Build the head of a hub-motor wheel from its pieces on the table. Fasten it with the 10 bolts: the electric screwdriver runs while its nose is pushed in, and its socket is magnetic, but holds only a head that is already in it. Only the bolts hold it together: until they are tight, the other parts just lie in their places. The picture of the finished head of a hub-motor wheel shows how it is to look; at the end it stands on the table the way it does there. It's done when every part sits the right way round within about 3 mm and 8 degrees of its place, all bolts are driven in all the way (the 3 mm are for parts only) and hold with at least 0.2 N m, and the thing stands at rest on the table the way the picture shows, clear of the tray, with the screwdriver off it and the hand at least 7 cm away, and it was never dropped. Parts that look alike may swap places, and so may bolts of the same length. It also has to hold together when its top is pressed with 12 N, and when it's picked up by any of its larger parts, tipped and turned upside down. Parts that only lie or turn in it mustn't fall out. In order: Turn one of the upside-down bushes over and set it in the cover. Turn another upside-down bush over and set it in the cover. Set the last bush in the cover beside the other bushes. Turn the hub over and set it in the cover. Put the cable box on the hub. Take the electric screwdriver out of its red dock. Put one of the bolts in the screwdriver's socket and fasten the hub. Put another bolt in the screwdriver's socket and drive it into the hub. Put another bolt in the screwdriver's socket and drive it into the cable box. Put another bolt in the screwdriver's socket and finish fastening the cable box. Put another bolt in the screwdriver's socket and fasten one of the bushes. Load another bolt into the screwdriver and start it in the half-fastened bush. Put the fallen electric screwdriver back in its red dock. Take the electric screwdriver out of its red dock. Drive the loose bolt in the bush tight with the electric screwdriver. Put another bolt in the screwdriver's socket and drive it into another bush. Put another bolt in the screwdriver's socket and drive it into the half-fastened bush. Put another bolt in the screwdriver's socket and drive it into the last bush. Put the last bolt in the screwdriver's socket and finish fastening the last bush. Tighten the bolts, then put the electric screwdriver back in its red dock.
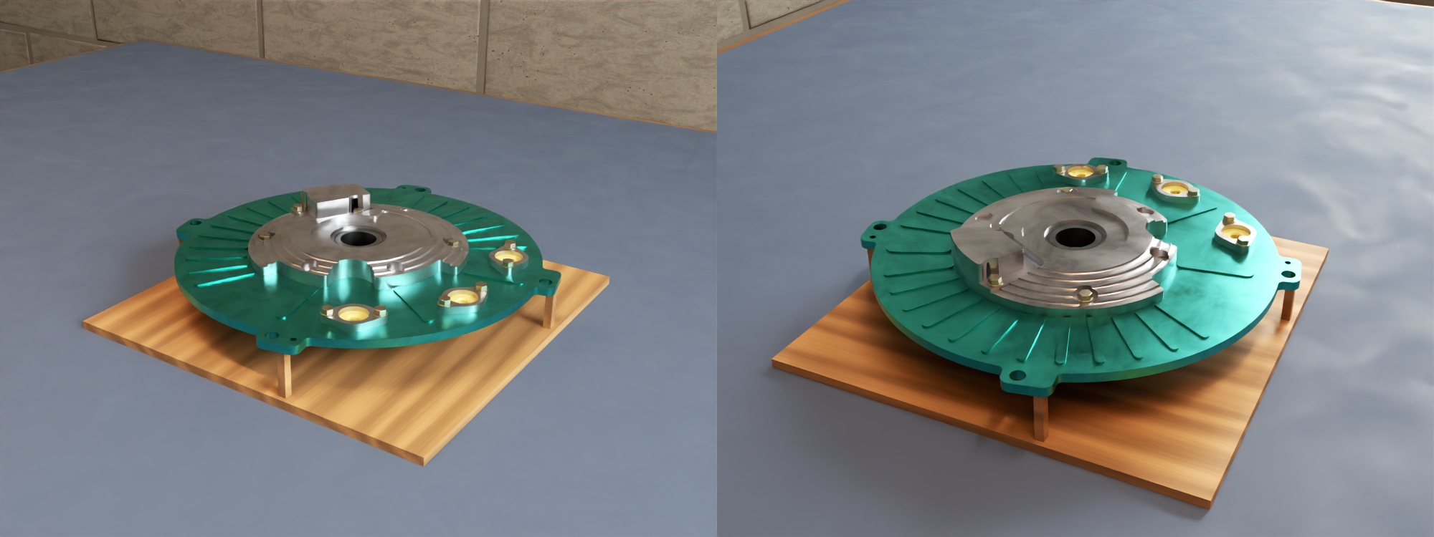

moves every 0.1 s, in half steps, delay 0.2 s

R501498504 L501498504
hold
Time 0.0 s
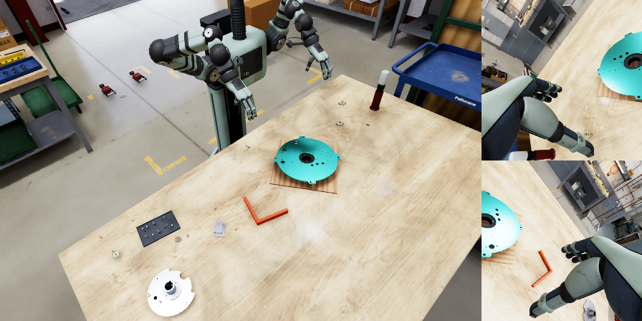C546 R490664469499600500565501424080t513490603i518589604m503589605r489590602e415627514 L566670533500600500434500576080t513510603i518411604m503411605r489410602e555605619

hold
R499498502 L499500502
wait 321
Lm500503500
Li498500500m500520498r500513501
Li496500500m501543483r500537494
Li496500500m502546463r502552471
Li497500500m501529463r502540456
Lm501510478
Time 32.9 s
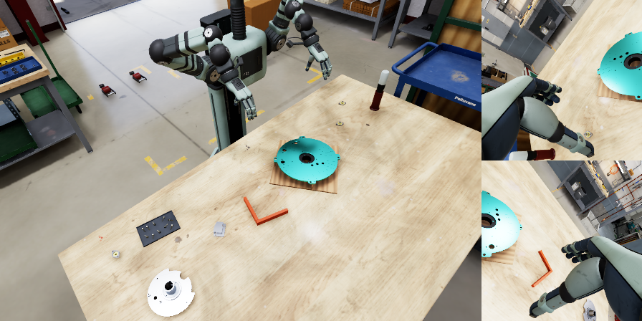C546 R490664469499600500565501424080t513490603i518589604m503589605r489590602e415627514 L566670533500600500434500576070t513510603i515411604m504444596r489437600e555605619

hold
Lm500501496r500501494
Lr500500496
Rm500499500
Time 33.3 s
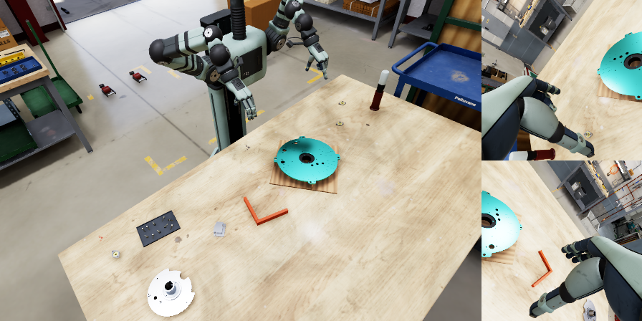C546 R490664469499600500565501424080t513490603i518589604m503589605r489590602e415627514 L566670533500600500434500576061t513511603i513411604m505463566r491466560e555605619

Ri498500500m500484499r500491501 Lm500500499
Ri496500500m500463488r500464495
Ri496500500m501453468r502447473
Ri497500500m502465463r502457456
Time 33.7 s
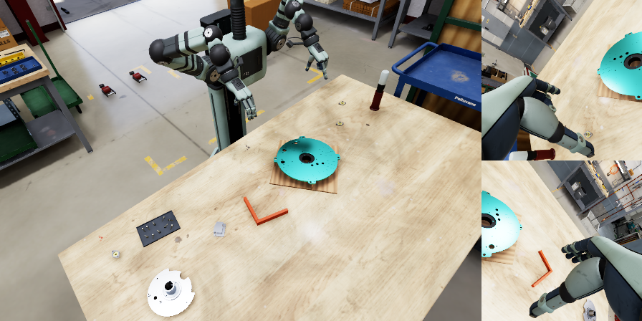C546 R490664469499600500565501424080t513490603i517589604m503585605r489588603e415627514 L566670533500600500434500576061t513511603i513411604m505463563r491466556e555605619

Rm501485473r502481464
Rr501496482
Rm500499495r500499494
Rm500500496r500500495
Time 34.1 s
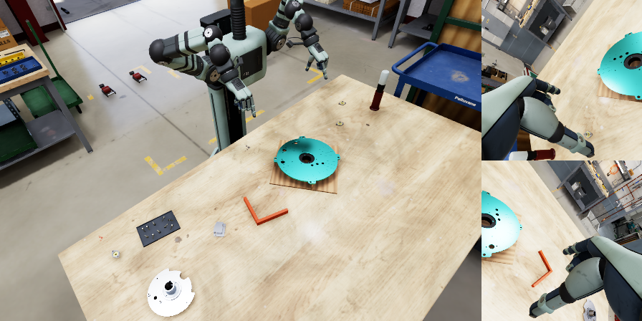C546 R490664469499600500565501424060t513490603i513589604m505537569r491533564e415627514 L566670533500600500434500576061t513511603i513411604m505463563r491466556e555605619

Lt500498500i500501500
Rr500501498 L507500504500498500500t500495501i500504501
L515502505500496500500t500493501i500507501e516508495
L529508507500492500500t500491497i500510496e530514493
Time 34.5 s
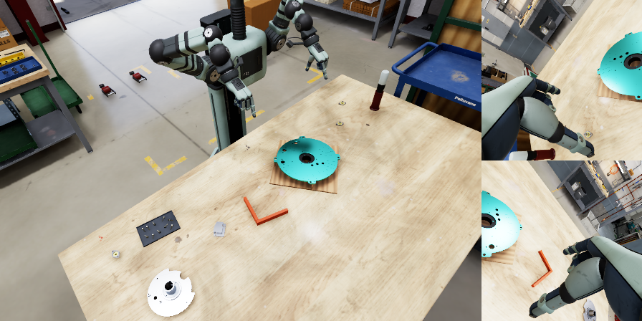C546 R490664469499600500565501424061t513489603i513589604m505537563r491533556e415627514 L566670533500600500434500576060t513510603i513412604m505463563r491466556e555605619

L544518512500486500500t500489492i500511492
L556526516498482499500t500489488i500510488
L563534520498478499500t500490489i500509490
L565546526500476500500t500490493i500509494
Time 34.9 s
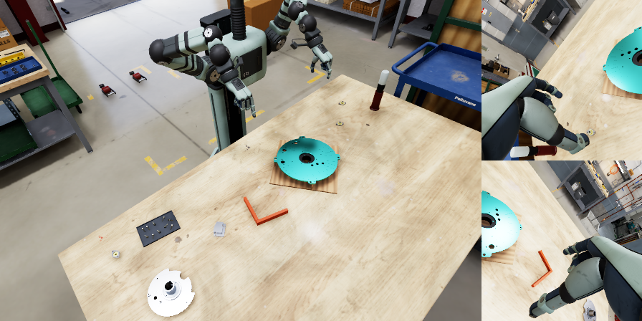C546 R490664469499600500565501424061t513489603i513589604m505537562r491534556e415627514 L572672534500600500430500571042t513498601i513424601m505463563r491466556e559607618

L566556530500476500500t501490497i501509498
L565558534500476500500t501491499i501510500
L563556538500474500500t501490500i500505500
L558558542500474500500i501505500
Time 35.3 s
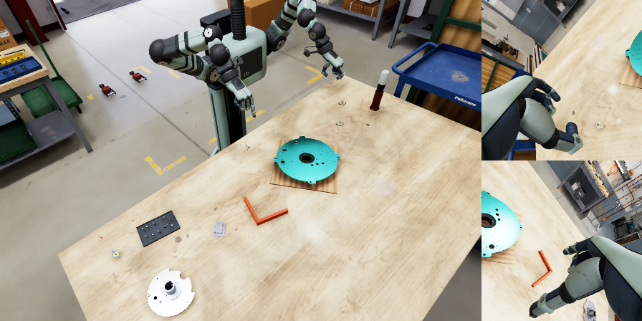C546 R490664469499600500565501424061t513489603i513589604m505537562r491534556e415627514 L586682539500600499418500558023t513486591i513436591m505463563r491466556e565610617

L555558543498474499500t500501500i501502499
L553560545499476497500t500500498i502509497m500500498r500500498e537528497
L551562550501476498500t500492496i502515494m500500497
L545562557500476500500t502485494i503517492r500500497
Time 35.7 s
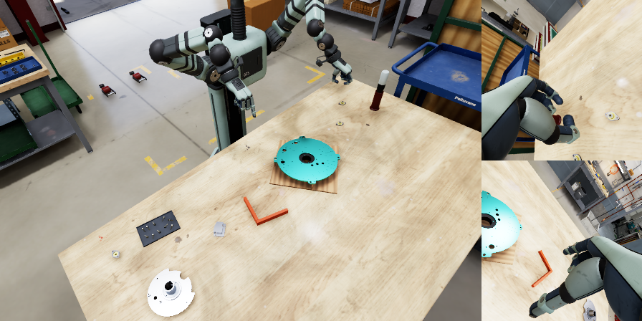C546 R490664469499600500565501424061t513489603i513589604m505537562r491534556e415627514 L599695547500600499409500541011t514477591i515443591m505463563r491466556e572615617

L541562562500476500500i502509496m500500497
L538562563500476500500t500505503i498489506m500500502r500500502
L537564560500478500500e525526500
L534566557500478500500m500500503
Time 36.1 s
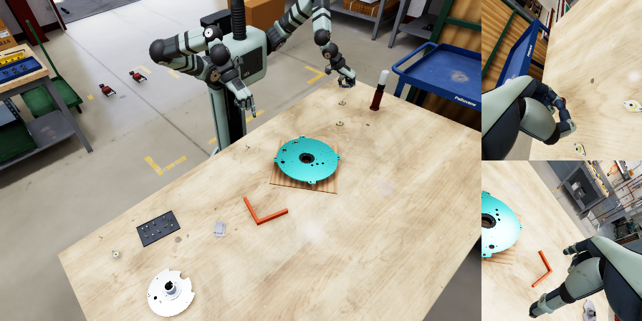C546 R490664469499600500565501424061t513489603i513589604m505537562r491534556e415627514 L610709559500600499403500524000t515468586i517458585m505463559r491466553e580621618

L526570555500480500500i499496501
L521572553500482500500
L517568550500484500500
L512558542499488497500
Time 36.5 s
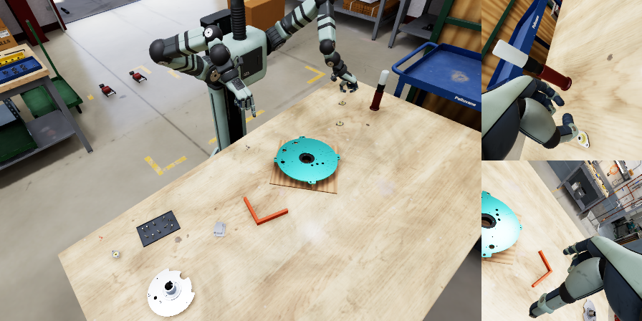C546 R490664469499600500565501424061t513489603i513589604m505537562r491534556e415627514 L617724571500600499400500507008t515475590i515446592m505463562r491466555e586627618

L506546533499490497500
L501532521500494500500
L501518509
L501508504
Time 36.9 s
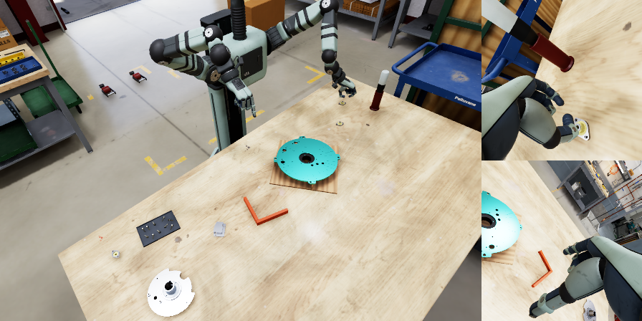C546 R490664469499600500565501424061t513489603i513589604m505537562r491534556e415627514 L620738581501600499400501497009t514476590i515445592m505463562r491466555e591636617

hold
hold
hold
hold
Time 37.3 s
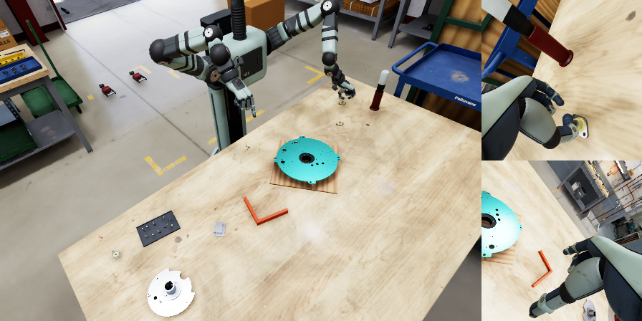C546 R490664469499600500565501424061t513489603i513589604m505537562r491534556e415627514 L620740581501600499400501496009t514476590i515445592m505463562r491466555e592636616

hold
hold
hold
L500498500500498500500
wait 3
L496502505
L496506507
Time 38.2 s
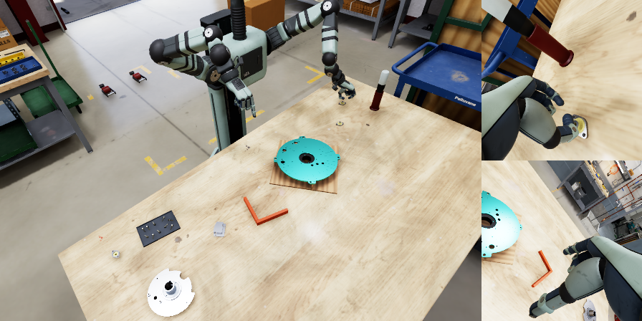C546 R490664469499600500565501424061t513489603i513589604m505537562r491534556e415627514 L621740581501600499400501496009t514476590i515445592m505463562r491466555e592636616

L492510510
L489516513
L492520512
L493520508
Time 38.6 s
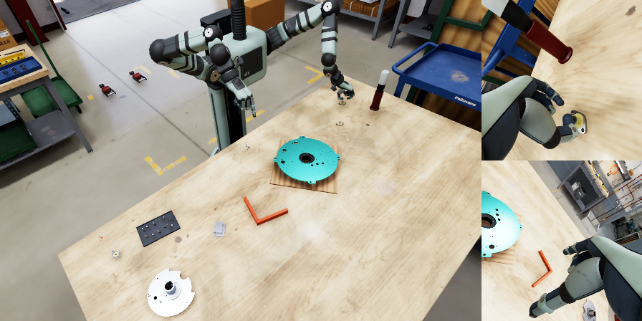C546 R490664469499600500565501424061t513489603i513589604m505537562r491534556e415627514 L619742583501600499400501496009t514476590i515445592m505463562r491466555e592637616

L494520504
L496518501
L497514501
L499508502e505512497
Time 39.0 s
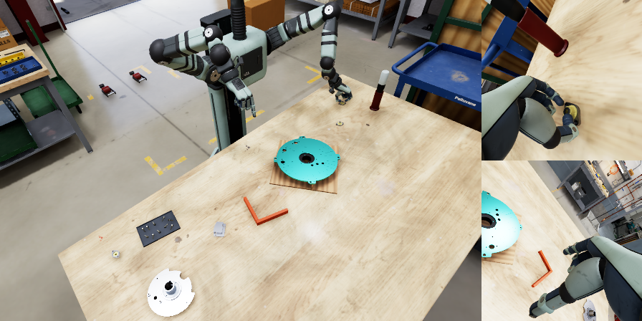C546 R490664469499600500565501424061t513489603i513589604m505537562r491534556e415627514 L618747584500600499400500496009t514476590i515445592m505463562r491466555e593640614

L499502502
hold
Lt500499500i500501500
Lt500495500i500505500
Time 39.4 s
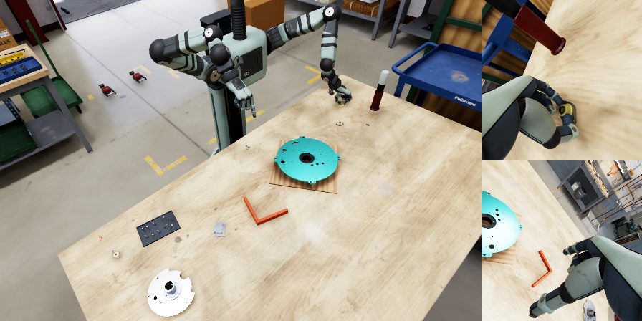C546 R490664469499600500565501424061t513489603i513589604m505537562r491534556e415627514 L618748584501600499400501496008t514476590i515445592m505463562r491466555e594642614

hold
Lt500499500i501505500
L499500502i500501499
Lt501498498i501503498m500500498r500500498
Lt501496497i501504497m500500497
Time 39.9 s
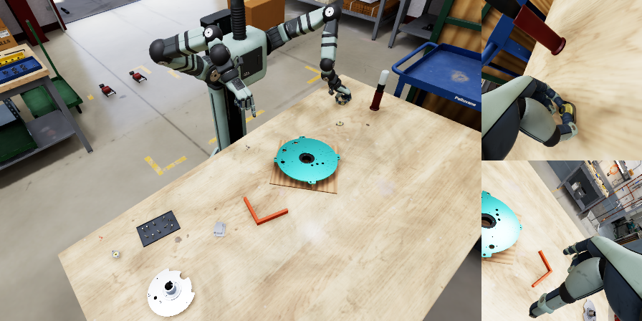C546 R490664469499600500565501424061t513489603i513589604m505537562r491534556e415627514 L618748584501600499400501496005t514474591i515449592m505463562r491466555e594642614

Lt501495498i501505498r500500497
Lm500500497
Lt500496499i500504499r500500498
Lm500500497r500500498
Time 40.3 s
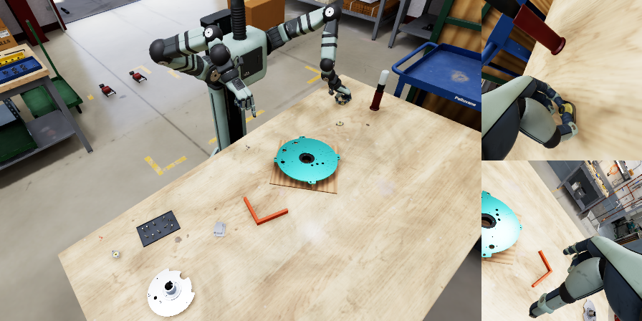C546 R490664469499600500565501424061t513489603i513589604m505537562r491534556e415627514 L618748584501600499400500496004t515473590i515449591m505463560r491466553e594642614

Lr500500498
Rt500501500i500499500 Lm500500497r500500498
R504498501t500505501i500496501 L499494502r500499498
R509498497501498498500t500507501i500493501 L497486501m500500498r500499498
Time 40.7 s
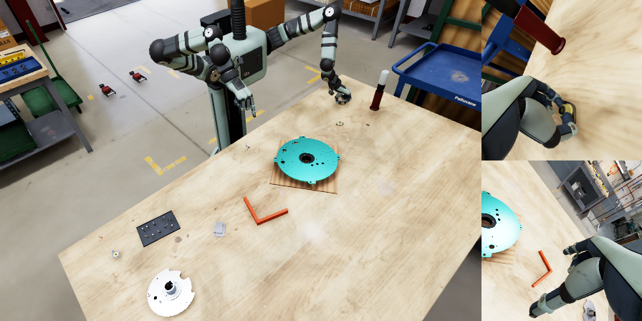C546 R490664469499600500565501424061t513489603i513589604m505537562r491534556e415627514 L618748584501600499400501496004t515473590i515449591m505463556r491466551e594642614

R518502495504498495500t500509497i500491496 L496472499499500502500t501495498i501505498m500499498r500499498
R525506494506498494500t500510492i500490492 L491460495496498505500
R537506491507496492500t500511488i500490488 L486450491491498510500r500499499
R547508490510494489500t500510489i500491490e527510475 L482444486487498513500t500495498r500499499
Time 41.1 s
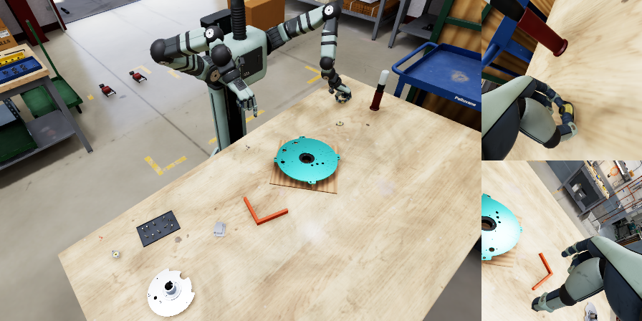C546 R494664468501600502566501425046t513499603i513578603m505537562r491534556e418626513 L617744583500600499400500495005t515473590i515449592m505463553r491465548e593638616

R554514490511492487500t500510493i500491494 L475446481484496518500
R554520490511492485500t500504499i500497500e525522468 L471452478481496521500
R554520495512492483500t500511498i501489497m501500498r500500498 L468460477480496523500
R552520500512492483500t502518495i503484494m501500497 L464468476479494525500
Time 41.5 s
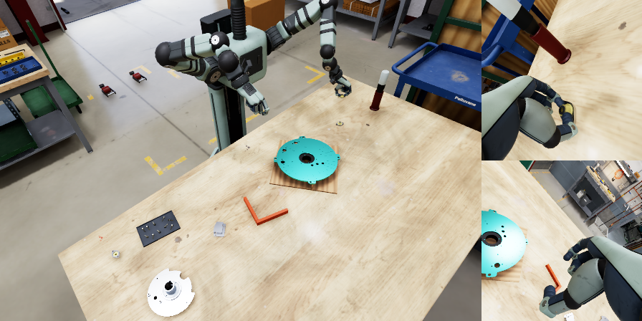C546 R503667466508599509569501428029t513511591i513567592m505537562r491534556e422628509 L613734580491599490401490494005t515473590i515449592m505462553r491464547e591632625

R549522503512492483500t501515495r500500497 L465474472477494526500e507512544
R548524507512492483500t500494500i499507502m500500502r500500501 L466478470477496526500
R545526510512492483500t499488503r500500502 L468482469479496527500
R542528512512494483500 L468482470479496527500
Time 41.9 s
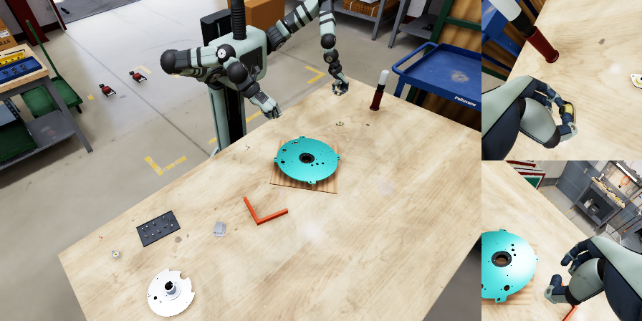C546 R517672466521596521574499433004t514527587i516552587m506537559r492534553e427634502 L604726573471591471405468493005t514473590i515449592m505462553r491464547e591633638

R541528516512494483500 L468482469479496527500
R538528519513492481500 L468486469479496527500t501495498
R533530521511492480500 L468490470479496527500
R530532524511494480500 L467492472479496527500
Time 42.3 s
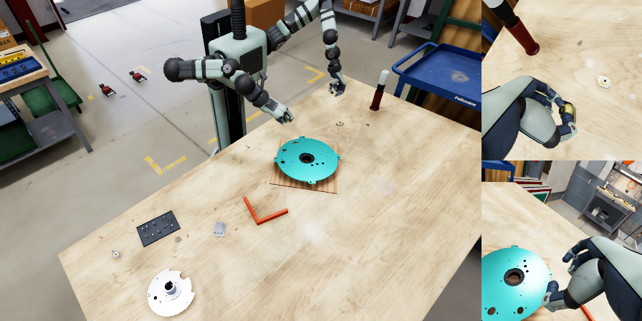C546 R527678469531590531577495437022t513515591i514564591m505537562r491534555e428640498 L597722565455578456414449497005t514473590i515449592m505462553r491464547e592637644

R529532528513494481500 L465494472478496529500
R527532532513492481500 L464496469478496529500
R526532536511492480500 L464496469479498527500
R526530538511494480500 L464496469481498527500
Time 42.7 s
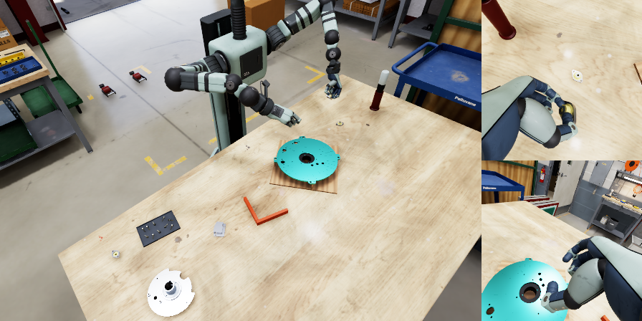C546 R535685475541581541580489440023t513515591i514564591m505537562r491534555e428648495 L589720557442558443427432504005t515473590i515449592m505462553r491464547e595643648

R522530541511496480500 L464496467481498527500
R521532547509494480500 L464496467480498529500
R519532550508494482500 L464496467478498529500
R516530554510494482500 L466496470479498527500
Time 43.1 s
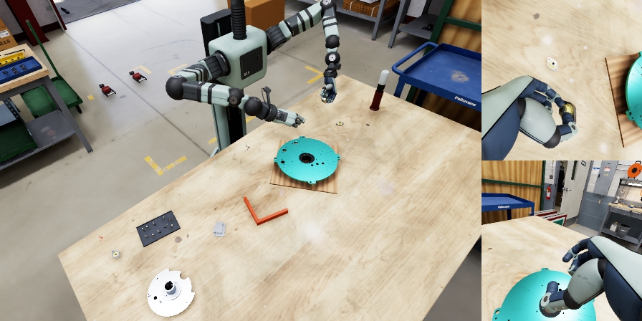C546 R540691482549572548580483443023t513515591i514564591m505537562r491534555e427653493 L582719551434539436440421513005t515473590i515450592m505462553r491464547e597648647

R513528557510496482500 L465496472481498527500
R513528557507496484500 L464496469480500529500
R510528558507496484500 L462496469480500529500
R509528557507496484500 L462500469481500527500
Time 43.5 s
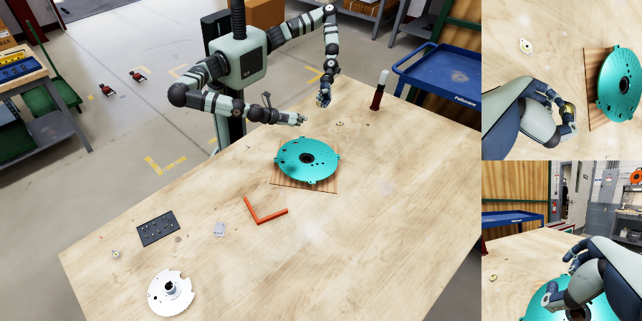C546 R544698494557562555580476444023t513515591i514564591m505537562r491534555e428660491 L574717543429514431458413525005t515473590i515450592m505462553r491464547e599655646

R507528557507496485500 L461500466479500527500
R507528557507496485500 L461500464478500529500
R508528553506498487500 L461498464481500527500
R509526549503498490500 L463498465483500526500
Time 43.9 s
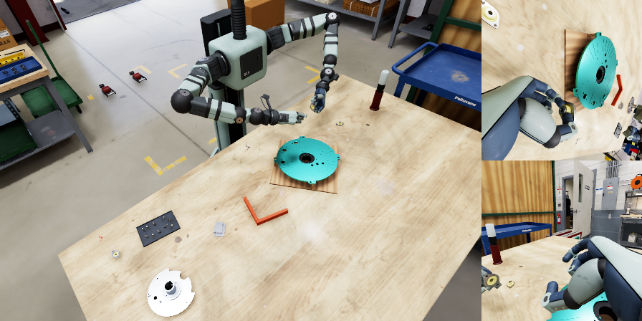C546 R547704507561551560578470445023t513515591i514564591m505537562r491534555e430666489 L566716536429488431477411539005t515473590i515450592m505462553r491464547e602662639

R509520543502498492500 L466496470484500522500
R507516536502498492500 L469496477486500518500
R506510525 L477496486490502511500
R505506516 L487498494496502507500
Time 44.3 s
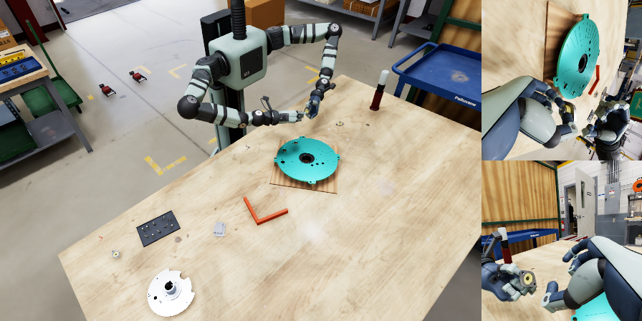C546 R549709517564545563577466446023t513515591i514564591m505537562r491534555e435672488 L558715528433465434495414551005t515473590i515450592m505462553r491464547e603671629

R501502509 L492498498
hold
hold
hold
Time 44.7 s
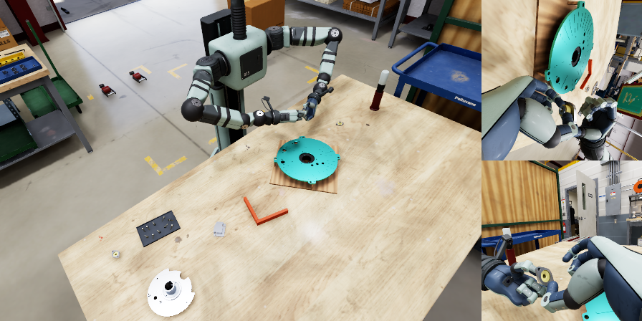C546 R550711521565543563576465446023t513515591i514564591m505537562r491534555e438674488 L555714525435458437501416555005t515473590i515450592m505462553r491464547e603674625

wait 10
R501502503
R504504506
R510508509499498502500
R513510511
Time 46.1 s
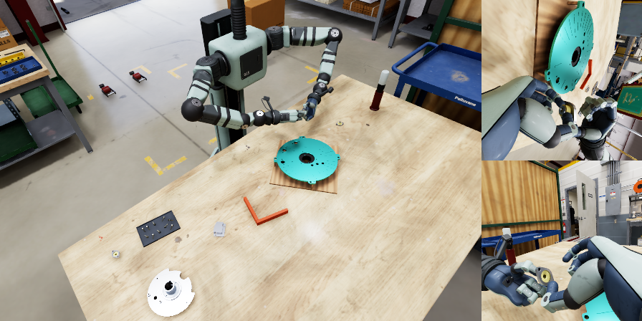C546 R551711521565543563576465446023t513515591i514564591m505537562r491534555e439675487 L555714525435458437501416555005t515473590i515450592m505462553r491464547e603674625

R514512515497498501500
R513512517497498501500e521512499
R513512517
R512508514
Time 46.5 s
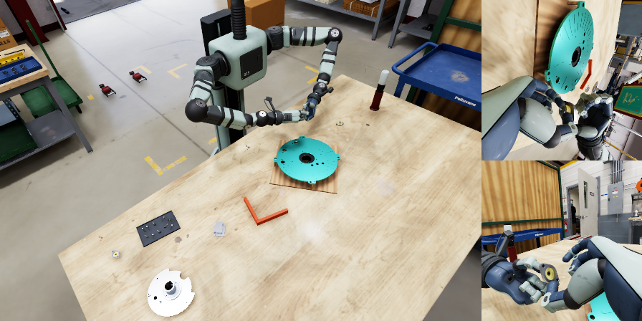C546 R553713523563544564577465447023t513515591i514564591m505537562r491534555e442675487 L555714525435458437501416555005t515473590i515450592m505462553r491464547e603674625

R510502509
R504500506
R501500504
hold
